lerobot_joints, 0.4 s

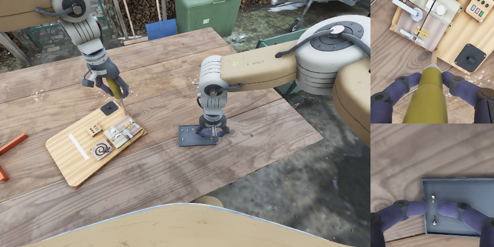R joints 92 -4 -120 76 -68 6 84, 389 -107 18, 0 -12 -99, 4 99 -12, 12, tips 0 -14 130, 0 14 130. L joints 105 19 -111 67 -77 17 37, 492 247 149, 2 -1 -100, 18 98 0, 22, tips 0 18 145, 0 -20 146. Torso joints 474. Base. Head 0 57. Camera 94 1 570, 54 0 -84, 0 -100 0
{"right_j1.pos": 92.0, "right_j2.pos": -4.1, "right_j3.pos": -120.0, "right_j4.pos": 76.5, "right_j5.pos": -67.5, "right_j6.pos": 6.1, "right_j7.pos": 83.6, "right_grip.pos": 9, "right_thumb_x.pos": 0.0, "right_thumb_y.pos": -14.3, "right_thumb_z.pos": 129.9, "right_index_x.pos": 0.0, "right_index_y.pos": 14.2, "right_index_z.pos": 130.2, "left_j1.pos": 104.7, "left_j2.pos": 19.3, "left_j3.pos": -111.4, "left_j4.pos": 67.3, "left_j5.pos": -77.5, "left_j6.pos": 16.7, "left_j7.pos": 37.1, "left_grip.pos": 17, "left_thumb_x.pos": 0.0, "left_thumb_y.pos": 18.5, "left_thumb_z.pos": 144.8, "left_index_x.pos": 0.0, "left_index_y.pos": -19.9, "left_index_z.pos": 146.3, "t1.pos": 473.9, "forward.pos": 0.0, "left.pos": 0.0, "turn_left.pos": 0.0, "pan.pos": -0.1, "tilt.pos": 57.0}

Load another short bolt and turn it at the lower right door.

{"right_j1.pos": 92.0, "right_j2.pos": -4.1, "right_j3.pos": -120.0, "right_j4.pos": 76.4, "right_j5.pos": -67.6, "right_j6.pos": 6.1, "right_j7.pos": 83.6, "right_grip.pos": 9, "right_thumb_x.pos": 0.0, "right_thumb_y.pos": -14.3, "right_thumb_z.pos": 129.9, "right_index_x.pos": 0.0, "right_index_y.pos": 14.3, "right_index_z.pos": 130.1, "left_j1.pos": 104.3, "left_j2.pos": 19.4, "left_j3.pos": -111.4, "left_j4.pos": 67.3, "left_j5.pos": -77.2, "left_j6.pos": 16.7, "left_j7.pos": 37.0, "left_grip.pos": 5, "left_thumb_x.pos": 0.0, "left_thumb_y.pos": -10.0, "left_thumb_z.pos": 130.4, "left_index_x.pos": 0.0, "left_index_y.pos": 24.1, "left_index_z.pos": 118.4, "t1.pos": 473.7, "forward.pos": 0.1, "left.pos": -0.1, "turn_left.pos": 0.0, "pan.pos": -0.1, "tilt.pos": 57.0}
